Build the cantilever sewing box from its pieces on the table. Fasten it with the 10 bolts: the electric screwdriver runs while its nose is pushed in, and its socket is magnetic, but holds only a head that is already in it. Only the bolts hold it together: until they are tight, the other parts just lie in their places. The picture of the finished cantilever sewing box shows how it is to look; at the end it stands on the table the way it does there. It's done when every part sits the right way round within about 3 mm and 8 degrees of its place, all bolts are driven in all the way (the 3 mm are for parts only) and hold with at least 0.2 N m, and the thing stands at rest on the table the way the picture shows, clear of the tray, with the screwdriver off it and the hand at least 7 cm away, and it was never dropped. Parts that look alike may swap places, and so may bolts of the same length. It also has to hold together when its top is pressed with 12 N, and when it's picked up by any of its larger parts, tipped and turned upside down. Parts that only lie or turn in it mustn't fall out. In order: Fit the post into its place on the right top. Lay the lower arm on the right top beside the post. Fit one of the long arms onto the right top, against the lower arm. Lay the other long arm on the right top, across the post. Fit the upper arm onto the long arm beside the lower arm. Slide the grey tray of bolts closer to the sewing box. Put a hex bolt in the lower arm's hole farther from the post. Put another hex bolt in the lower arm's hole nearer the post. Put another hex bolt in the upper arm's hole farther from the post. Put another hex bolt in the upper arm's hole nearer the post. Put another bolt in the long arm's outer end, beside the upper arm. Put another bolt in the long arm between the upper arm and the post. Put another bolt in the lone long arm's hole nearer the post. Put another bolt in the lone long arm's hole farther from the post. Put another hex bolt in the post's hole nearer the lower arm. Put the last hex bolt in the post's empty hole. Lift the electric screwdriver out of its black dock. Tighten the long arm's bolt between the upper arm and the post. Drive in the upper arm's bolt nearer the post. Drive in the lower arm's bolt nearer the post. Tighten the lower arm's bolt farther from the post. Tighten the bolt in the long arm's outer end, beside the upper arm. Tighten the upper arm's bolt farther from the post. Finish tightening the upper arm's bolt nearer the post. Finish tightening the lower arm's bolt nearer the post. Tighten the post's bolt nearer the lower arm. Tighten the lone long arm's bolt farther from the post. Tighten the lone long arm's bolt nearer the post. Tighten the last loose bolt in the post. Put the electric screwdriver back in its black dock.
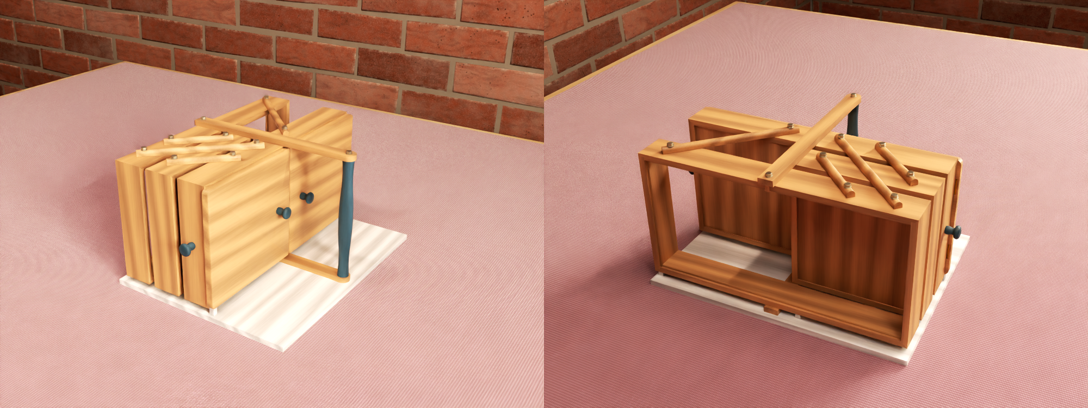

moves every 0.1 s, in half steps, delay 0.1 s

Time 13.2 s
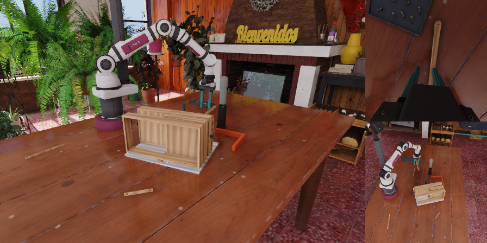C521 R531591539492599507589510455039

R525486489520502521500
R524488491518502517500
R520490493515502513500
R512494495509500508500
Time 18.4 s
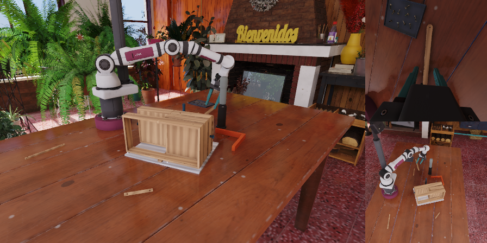C521 R537588536472593521584535458033

R492530502491496504500
R495524502
R496518502
hold
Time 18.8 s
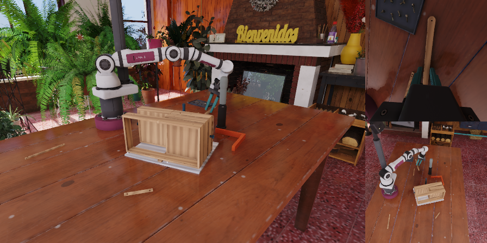C521 R535595537468594514584535459020

hold
hold
R502500501500500500480
hold
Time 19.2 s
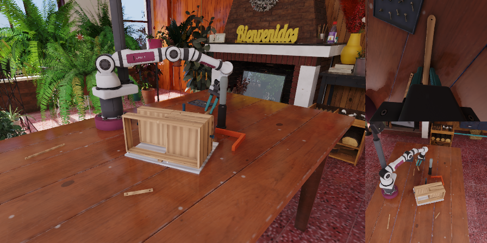C521 R534596537468594514584535459020

R500500500
hold
hold
hold
